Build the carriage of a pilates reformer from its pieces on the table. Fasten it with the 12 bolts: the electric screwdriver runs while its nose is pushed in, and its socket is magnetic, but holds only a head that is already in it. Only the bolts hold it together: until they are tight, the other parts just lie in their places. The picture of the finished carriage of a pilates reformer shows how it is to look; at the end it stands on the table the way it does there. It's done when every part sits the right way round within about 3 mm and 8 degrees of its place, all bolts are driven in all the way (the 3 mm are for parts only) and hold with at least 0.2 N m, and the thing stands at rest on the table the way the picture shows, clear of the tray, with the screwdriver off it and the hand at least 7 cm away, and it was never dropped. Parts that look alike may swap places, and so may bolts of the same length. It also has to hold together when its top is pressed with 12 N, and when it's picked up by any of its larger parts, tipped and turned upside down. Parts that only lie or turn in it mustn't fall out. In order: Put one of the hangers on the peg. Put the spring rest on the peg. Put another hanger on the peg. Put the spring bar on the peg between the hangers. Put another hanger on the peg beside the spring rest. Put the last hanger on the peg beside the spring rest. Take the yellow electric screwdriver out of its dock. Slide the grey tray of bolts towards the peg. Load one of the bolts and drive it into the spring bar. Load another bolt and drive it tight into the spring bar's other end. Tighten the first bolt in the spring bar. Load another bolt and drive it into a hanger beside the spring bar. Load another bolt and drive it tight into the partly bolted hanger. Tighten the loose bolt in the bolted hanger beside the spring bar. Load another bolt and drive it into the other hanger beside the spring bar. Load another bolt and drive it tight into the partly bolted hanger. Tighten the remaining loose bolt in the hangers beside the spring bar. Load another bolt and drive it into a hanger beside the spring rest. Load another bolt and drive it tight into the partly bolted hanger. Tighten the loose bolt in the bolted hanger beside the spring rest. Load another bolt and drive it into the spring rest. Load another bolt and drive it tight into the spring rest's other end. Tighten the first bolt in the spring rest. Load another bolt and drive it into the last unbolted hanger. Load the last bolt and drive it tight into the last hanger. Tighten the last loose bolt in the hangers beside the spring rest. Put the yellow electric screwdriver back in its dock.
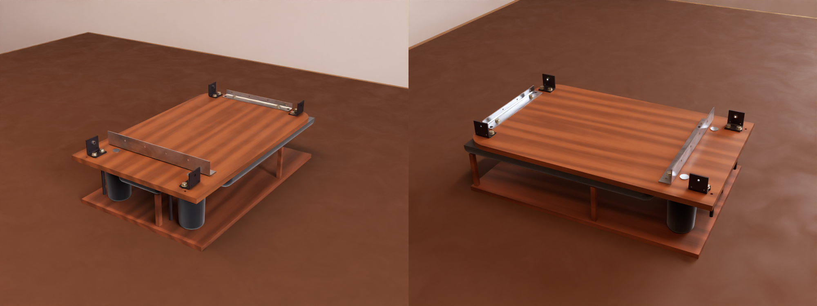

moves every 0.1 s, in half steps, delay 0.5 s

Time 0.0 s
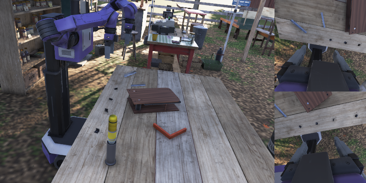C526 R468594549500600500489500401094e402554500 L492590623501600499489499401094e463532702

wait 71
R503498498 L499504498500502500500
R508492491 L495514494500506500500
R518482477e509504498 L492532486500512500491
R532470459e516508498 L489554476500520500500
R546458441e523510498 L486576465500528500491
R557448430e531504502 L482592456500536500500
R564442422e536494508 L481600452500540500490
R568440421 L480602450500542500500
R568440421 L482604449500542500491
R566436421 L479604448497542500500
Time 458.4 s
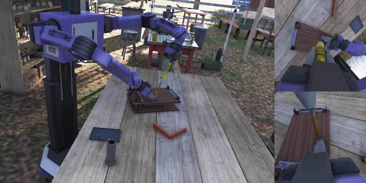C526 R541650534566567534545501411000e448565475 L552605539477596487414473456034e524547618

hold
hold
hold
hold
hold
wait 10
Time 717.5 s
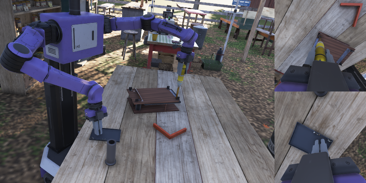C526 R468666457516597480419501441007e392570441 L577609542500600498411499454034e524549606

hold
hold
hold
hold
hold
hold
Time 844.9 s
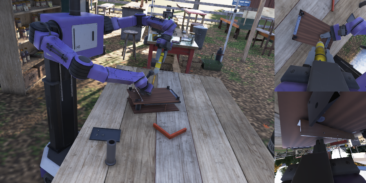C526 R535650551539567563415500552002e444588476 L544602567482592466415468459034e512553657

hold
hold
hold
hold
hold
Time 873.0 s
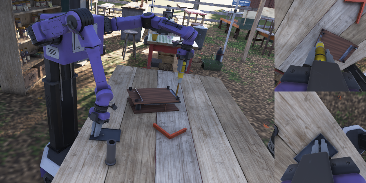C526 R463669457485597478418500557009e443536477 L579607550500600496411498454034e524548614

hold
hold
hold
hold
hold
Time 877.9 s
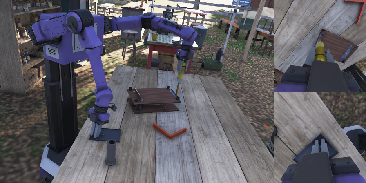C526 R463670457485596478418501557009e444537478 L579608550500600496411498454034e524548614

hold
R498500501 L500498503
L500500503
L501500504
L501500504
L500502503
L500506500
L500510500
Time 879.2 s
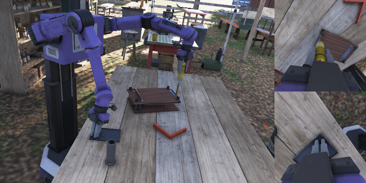C526 R463670457485597478418500557009e444537478 L579608550499600496412497453034e524548615

hold
hold
hold
hold
hold
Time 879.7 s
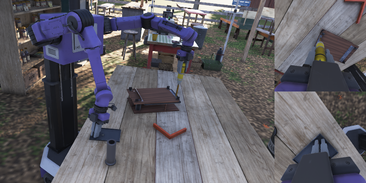C526 R463670457485597478418501557009e444537478 L579609550499600496411498454034e524548614

hold
hold
hold
L501504502
L501500502
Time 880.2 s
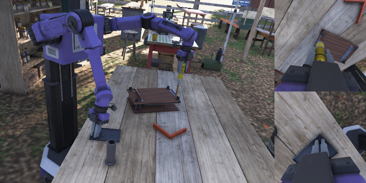C526 R463670457485597478418500557009e444537478 L579609550500600496412498453034e524548614

L501498502
hold
hold
hold
hold
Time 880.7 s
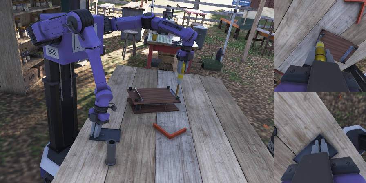C526 R463670457485597478418500557009e444537478 L579609550499600496412498453034e524548614

hold
R500500500500500500497
hold
R500500500500500500497
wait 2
R500500500500500500505
hold
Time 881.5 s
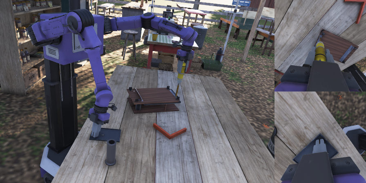C526 R463670457485597478418500557002e444537478 L579609550499600496411497454034e524548614

hold
hold
hold
hold
hold
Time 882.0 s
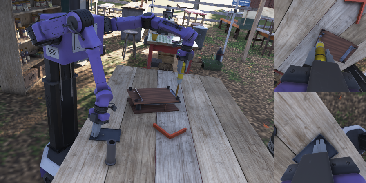C526 R463670457485597478418500557002e444537478 L579609550499600496411497454034e524548614

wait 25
R500496500500500500490
R500486500
R502474503
R511458514503500498500
R524448529508500494500
R544446555516498491500
R559450576520498487500e466470478
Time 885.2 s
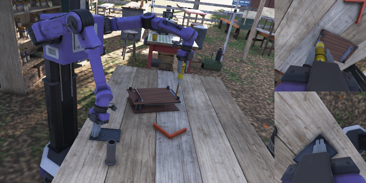C526 R463669457485597478418500557002e444537478 L579609550499600496411497454034e524548614

R569454588526498485500
R572456593528498484500
R575458594530498483500
R575460596528498481500e486502481
R576464598528500481500
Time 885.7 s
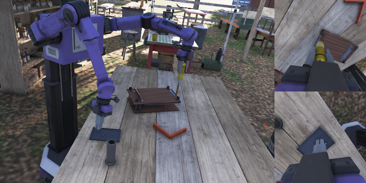C526 R468660464490598484418501557001e440530478 L579609550499600496411498454034e524548614

R577466600528500481500
R578468601530498483500e504524485
R577468602531498482500
R574474602530498480500
R574478602530500480500e517540490
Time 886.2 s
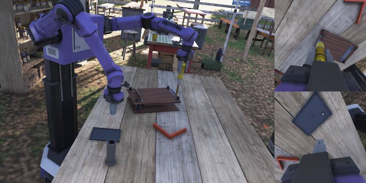C526 R484650485502600504417500556001e434527473 L579609550499600496411497454034e524548614

R575484604530498480500
R578486604530498480500
R580492603530498480500
R581496602530500480500e532574506
R578500601530500480500
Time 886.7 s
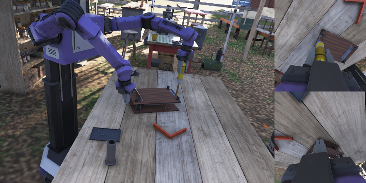C526 R501643507516595526416499555001e435531471 L579609550499600496411497454034e524548614

R577502600530500480500
R574504599530500480500
R569510596528500481500
R555524576524500485500
R538536551516500488500
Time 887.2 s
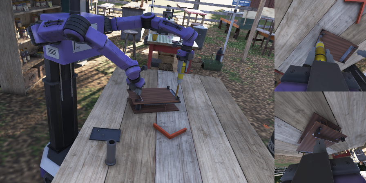C526 R518641530528584546415499553001e442544471 L579609550499600496411497454034e524548614

R521546524
R509544508503500498500 L500500500
R503536500e499538506
R500522500
R500512500
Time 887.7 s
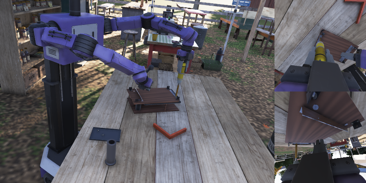C526 R533643549537569562415499552001e449563477 L579609550499600496411497454034e524548614

hold
hold
hold
hold
hold
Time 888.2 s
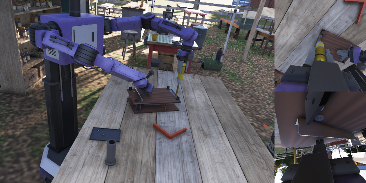C526 R535650551538567564415499552001e450574479 L579609550499600496411497454034e524548614

hold
hold
hold
hold
hold
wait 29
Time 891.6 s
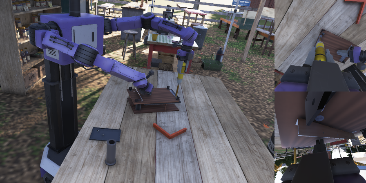C526 R535650551538567564415499552001e450574479 L579609550499600496411497454034e524548614

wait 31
L500496500
L501488502
L498474501
L497454502
L474452509498500501500
L446460521492500506500
L417474532486500508500
L402480536484500509500e485494614
L394486539483500510500
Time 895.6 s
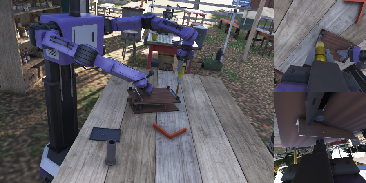C526 R535650551538567564415499552001e450574479 L579607550499600496412498453034e524548614

L392490536484500512500
L394492535484500512500
L398492531484500512500
L420500523487500510500
L448516511
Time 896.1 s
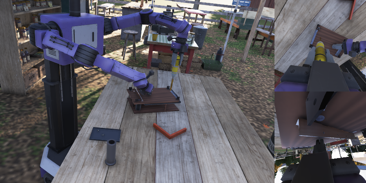C526 R535650551538567564415499552001e450574479 L567600555497599490412492454034e521543629

L474526499
R499504498 L490526493
L495518494
R499502498 L498512497
L497506500
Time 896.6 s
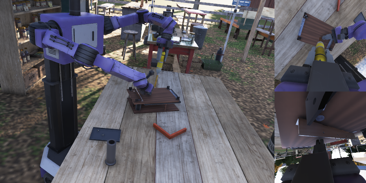C526 R535650551539567564415499552001e450574479 L545598562490597477413480455034e515546650

hold
L499500498
L499500498
Le501510502
hold
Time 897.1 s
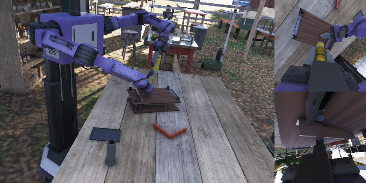C526 R535650551538567564415499552001e450574479 L541603562488597477413479456034e515547651

hold
hold
hold
hold
hold
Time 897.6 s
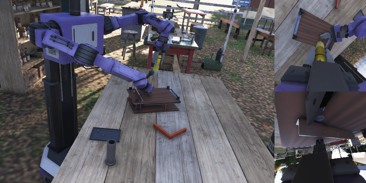C526 R535650551538567564415499552001e450574479 L541603562488597477413479456034e515548651

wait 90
L500496500
L499492498
L499492496
L498496491
L500502493
L499504496
L500502500498500501500
hold
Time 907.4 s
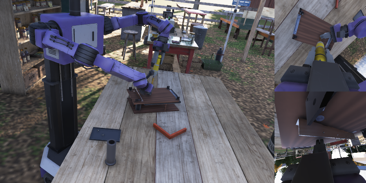C526 R535650551538567564415499552001e450574479 L541603562488597477413479456034e515549651

hold
hold
hold
hold
hold
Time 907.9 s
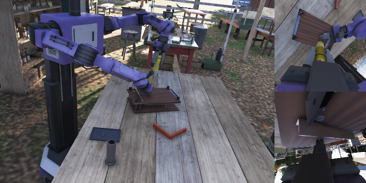C526 R535650551538567564415499552001e450574479 L541603561488597477413479456034e515548650

hold
L500502500
L500502503
hold
L501504502
L499506498
L496510495
L496512495
L496510495
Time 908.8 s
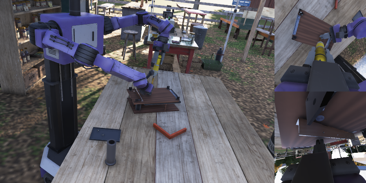C526 R535650551538567564415499552001e450574479 L541603561488596476413478456034e515549651

hold
hold
R500498500 L499500498
R500496500 L500496500
hold
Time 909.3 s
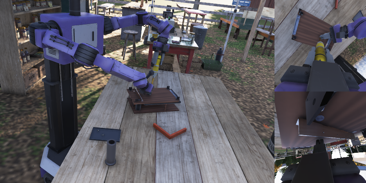C526 R535650551538567563415499552002e450574479 L541604561488596476413478456034e515549651

hold
hold
hold
hold
hold
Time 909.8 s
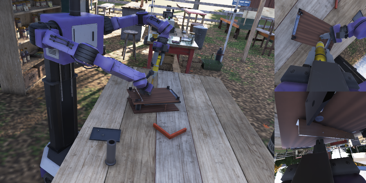C526 R535650551538567563415499552001e450573479 L541604561488596476413478456034e515549651

L499500498
R500498500502500499500
hold
hold
hold
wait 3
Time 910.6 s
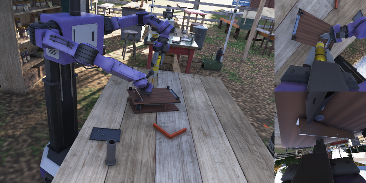C526 R535650551538567564415499552001e450573479 L541604561488596476413478456034e515549650

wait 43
R500498500500500500514
R500498500500500500512
hold
hold
hold
R496496498 L500490500
R494492495 L501482502
R489480486 L504468505
R485470476 L508460511
